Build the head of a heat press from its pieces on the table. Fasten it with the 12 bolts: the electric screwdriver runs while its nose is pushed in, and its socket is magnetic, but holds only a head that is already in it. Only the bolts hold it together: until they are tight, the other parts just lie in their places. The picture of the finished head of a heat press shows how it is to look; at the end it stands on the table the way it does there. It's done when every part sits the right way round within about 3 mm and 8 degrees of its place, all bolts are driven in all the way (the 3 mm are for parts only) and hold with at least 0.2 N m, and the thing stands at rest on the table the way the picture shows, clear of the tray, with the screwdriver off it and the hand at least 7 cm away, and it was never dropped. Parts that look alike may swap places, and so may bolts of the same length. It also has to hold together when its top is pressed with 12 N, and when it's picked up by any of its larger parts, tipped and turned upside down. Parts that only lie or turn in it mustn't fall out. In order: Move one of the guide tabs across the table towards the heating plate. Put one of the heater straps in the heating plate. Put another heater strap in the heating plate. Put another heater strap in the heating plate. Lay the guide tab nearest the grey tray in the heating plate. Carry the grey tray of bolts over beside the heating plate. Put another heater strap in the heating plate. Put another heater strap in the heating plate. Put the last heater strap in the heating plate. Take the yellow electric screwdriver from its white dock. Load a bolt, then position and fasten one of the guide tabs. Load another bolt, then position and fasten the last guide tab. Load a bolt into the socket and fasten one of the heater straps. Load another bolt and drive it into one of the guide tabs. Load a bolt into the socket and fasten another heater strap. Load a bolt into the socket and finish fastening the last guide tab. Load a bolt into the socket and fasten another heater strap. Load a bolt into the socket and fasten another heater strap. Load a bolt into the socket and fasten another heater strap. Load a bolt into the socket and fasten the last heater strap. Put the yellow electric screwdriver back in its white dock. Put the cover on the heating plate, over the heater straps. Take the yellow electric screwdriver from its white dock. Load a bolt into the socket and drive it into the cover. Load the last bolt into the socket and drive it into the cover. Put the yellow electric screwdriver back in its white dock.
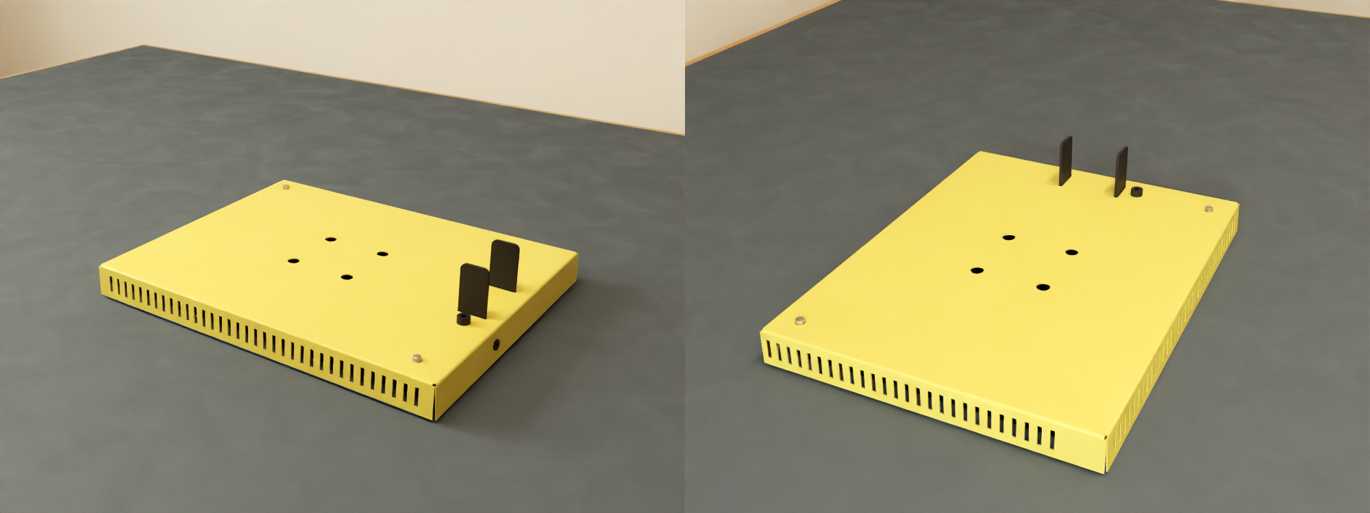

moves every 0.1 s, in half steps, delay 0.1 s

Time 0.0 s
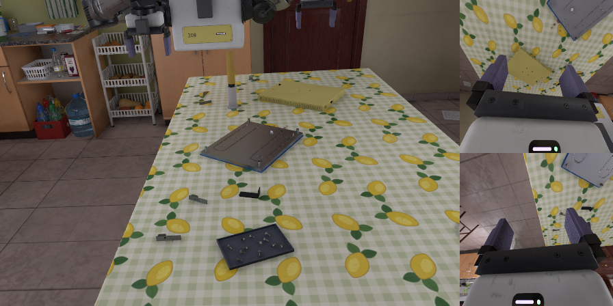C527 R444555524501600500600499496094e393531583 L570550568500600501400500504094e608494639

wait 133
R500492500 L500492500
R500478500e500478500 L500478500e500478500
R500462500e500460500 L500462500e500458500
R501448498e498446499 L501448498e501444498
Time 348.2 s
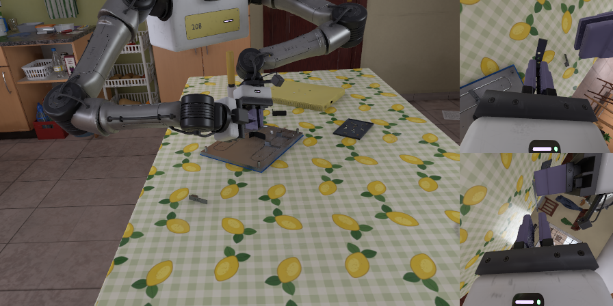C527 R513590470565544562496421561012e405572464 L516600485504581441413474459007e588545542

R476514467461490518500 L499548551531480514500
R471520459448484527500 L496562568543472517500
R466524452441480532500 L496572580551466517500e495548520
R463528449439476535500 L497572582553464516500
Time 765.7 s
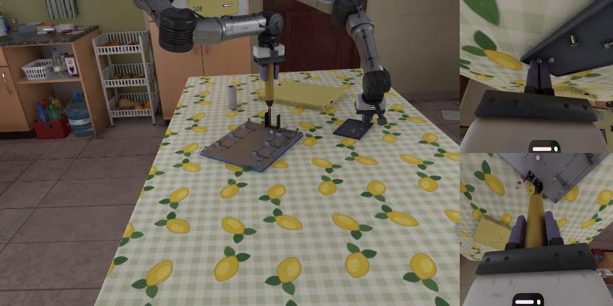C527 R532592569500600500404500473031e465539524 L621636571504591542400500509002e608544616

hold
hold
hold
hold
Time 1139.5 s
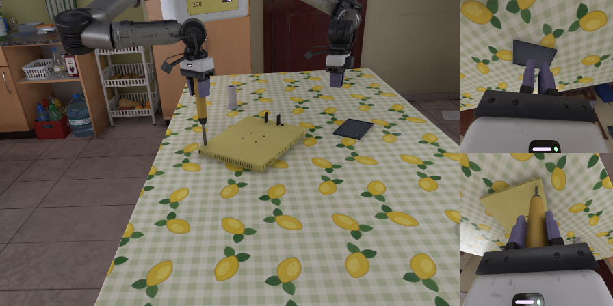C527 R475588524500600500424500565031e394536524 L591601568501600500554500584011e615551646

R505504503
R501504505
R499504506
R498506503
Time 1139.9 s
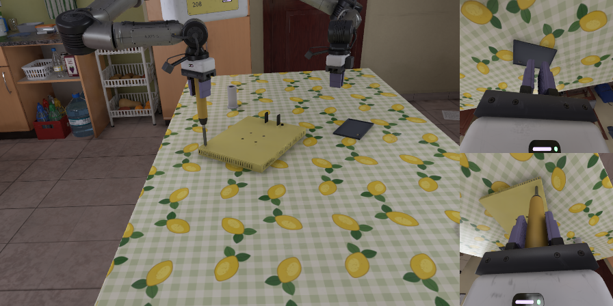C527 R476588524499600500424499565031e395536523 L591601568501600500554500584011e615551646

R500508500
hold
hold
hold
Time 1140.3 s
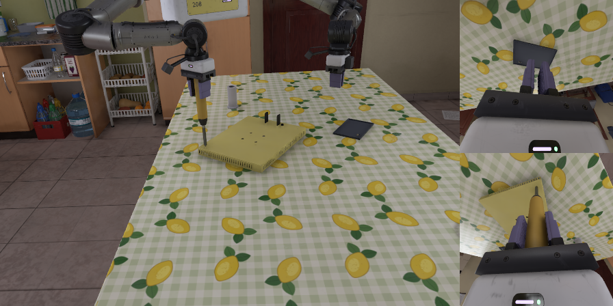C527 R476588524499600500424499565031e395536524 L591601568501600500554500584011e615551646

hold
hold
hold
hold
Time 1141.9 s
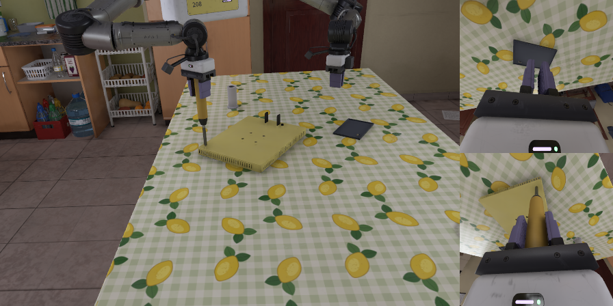C527 R476588524499600500424499565031e395536524 L591601568501600500554500584011e615551646

hold
hold
hold
hold
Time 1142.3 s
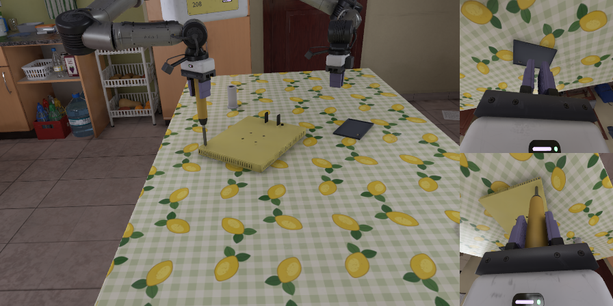C527 R476588524499600500424499565031e395536524 L591601568501600500554500584011e615551646

hold
hold
R499508502
R499510502
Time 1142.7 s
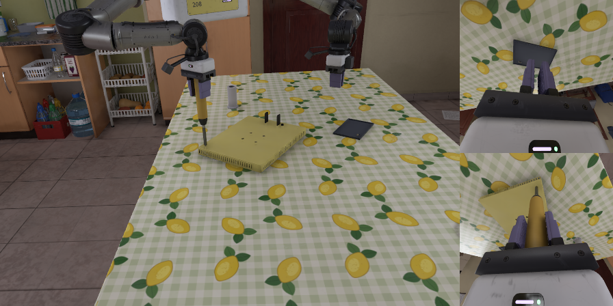C527 R476588524499600500424499565031e395536524 L591601568501600500554500584011e615551646

R499510502
R499510502
hold
hold
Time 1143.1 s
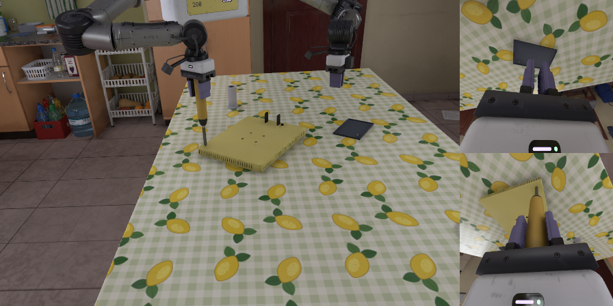C527 R476589524499600500424499565031e395537524 L591601568501600500554500584011e615551646

R499512502
hold
R501512503
hold
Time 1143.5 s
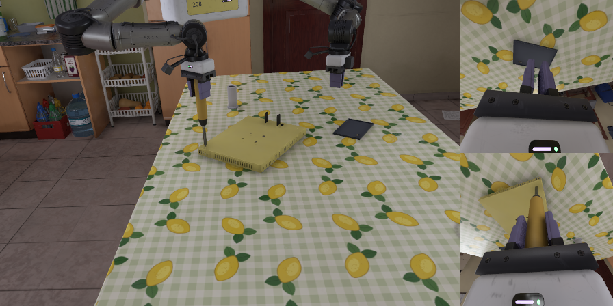C527 R476589524500600500424500565031e395537524 L591601568501600500554500584011e615551646

R500514504
hold
hold
hold
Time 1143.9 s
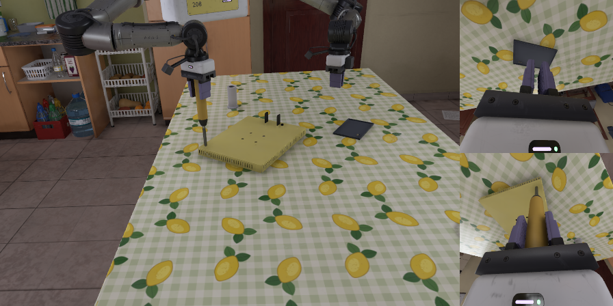C527 R476589524500600500424500565031e395537524 L591601568501600500554500584011e615551646

R498512503
hold
R499514502
hold
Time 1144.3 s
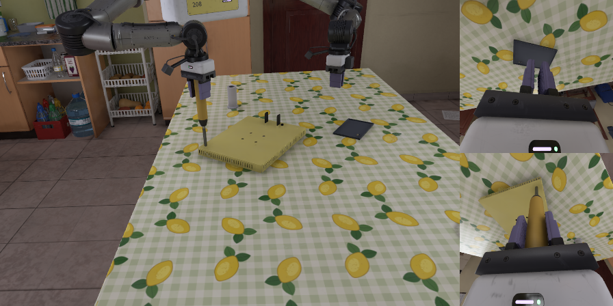C527 R476589524500600500424500565031e395537524 L591601568501600500554500584011e615551646

R499514502
hold
hold
hold
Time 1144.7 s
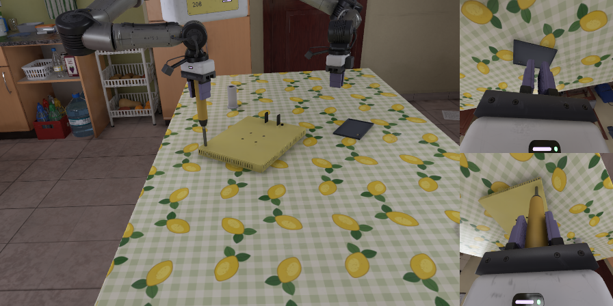C527 R476589524500600500424500564031e395537524 L591601568501600500554500584011e615551646

hold
hold
hold
hold
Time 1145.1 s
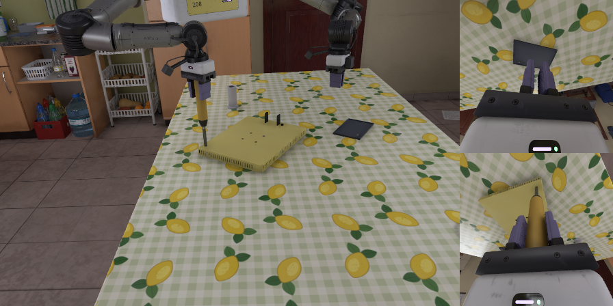C527 R476590524500600500424500564031e395537524 L591601568501600500554500584011e615551646

hold
hold
hold
hold
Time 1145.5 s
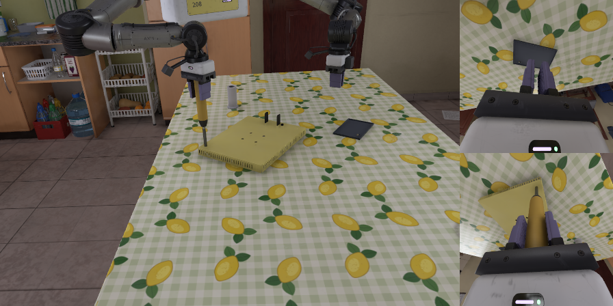C527 R476590524500600500424500564031e395537524 L591601568501600500554500584011e615551646

hold
hold
hold
R499510502
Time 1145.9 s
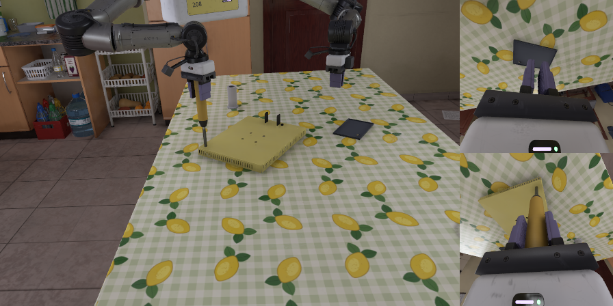C527 R476590524500600500424500565031e395537524 L591601568501600500554500584011e615551646

hold
hold
hold
hold
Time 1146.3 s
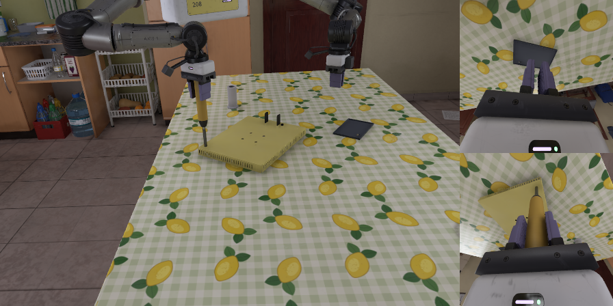C527 R476590524500600500423500564031e395537524 L591601568501600500554500584011e615551646

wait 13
R499504502
R500500500
R500498500
R500496500
hold
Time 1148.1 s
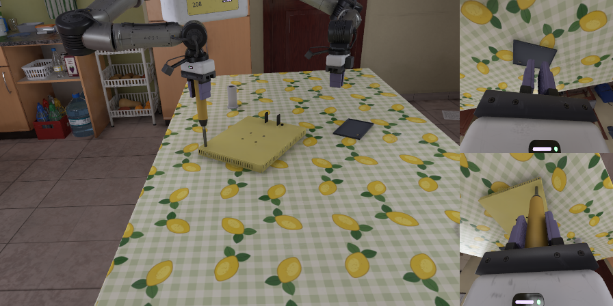C527 R476589524499600500424499565031e395537524 L591601568501600500554500584011e615551646

R501498498
hold
hold
R500502500
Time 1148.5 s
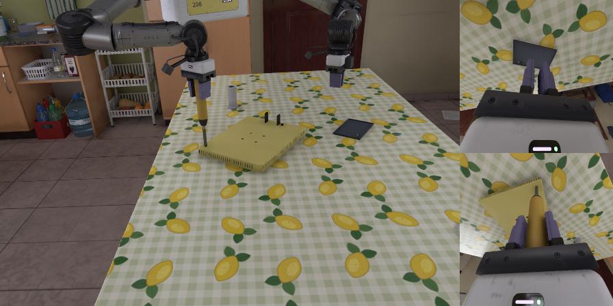C527 R476589524499600500424499565031e395537524 L591601568501600500554500584011e615551646

R499504502
R498508503
R498510503
R498510503
R499510502
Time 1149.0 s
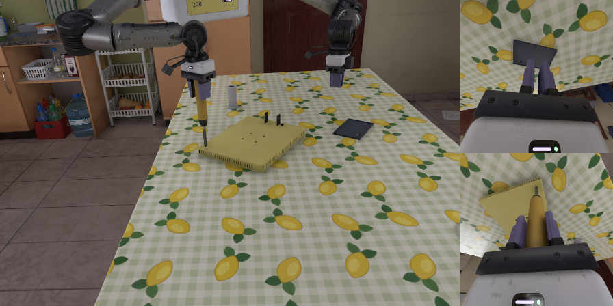C527 R476589524500600500424500564031e395537524 L591601568501600500554500584011e615551646

hold
R498510503
hold
R498508503
hold
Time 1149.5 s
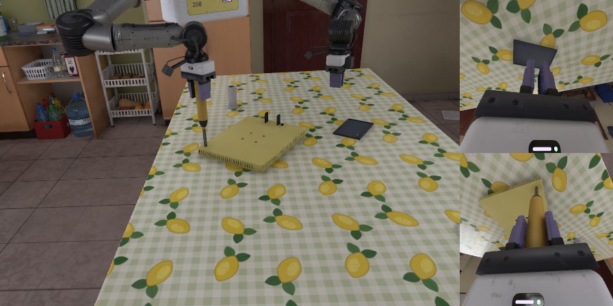C527 R476590524500600500424500565031e395537524 L591601568501600500554500584011e615551646

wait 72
L499500502500500500489
R498502503 L503504499500498500500
R498494503 L509510494499496497500
R498482503 L515520483500490496500
R499470502 L523532474499484495500
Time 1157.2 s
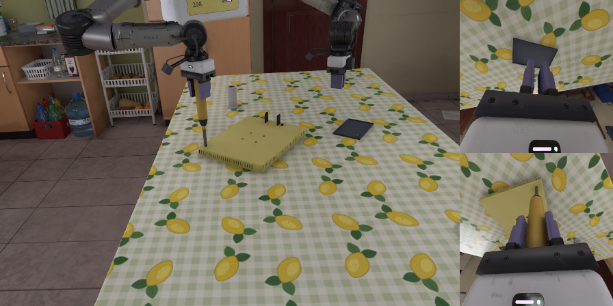C527 R476589524500600500424500565031e395537524 L592602567502600500552499585007e615551646

R498460499 L533544461498478492500
R499462490500504500500 L543554449497472489500
R495464481500508500500 L551562439496466488500
R492458467500512500500 L554570437494464487500
